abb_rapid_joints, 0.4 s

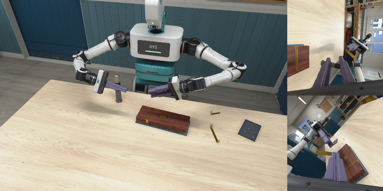R joints 47 58 -45 102 -41 60 -14, 446 -98 231, 0 97 -22, 56 -19 -81, 0. L joints 76 60 -76 108 -41 51 36, 436 57 230, -1 -92 -40, 15 -40 91, 25. Torso joints 286. Base. Camera 1334 226 938, -76 -18 -62, -24 97 0
T_ROB_R: MoveAbsJ [47.2,58.3,-45.4,102.4,-40.8,60.5,-14.2], vmax, fine, tool0;
T_ROB_R: g_MoveTo 0.0;
T_ROB_L: MoveAbsJ [76.3,59.7,-75.7,107.7,-41.3,50.7,36.2], vmax, fine, tool0;
T_ROB_L: g_MoveTo 25.4;
Set_torso [285.7];
Set_base [0.0,0.0,0.0];

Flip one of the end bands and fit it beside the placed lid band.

T_ROB_R: MoveAbsJ [45.4,44.9,-43.4,97.5,-40.7,55.4,-25.8], vmax, fine, tool0;
T_ROB_L: MoveAbsJ [69.5,60.7,-72.0,104.5,-24.5,49.6,41.5], vmax, fine, tool0;
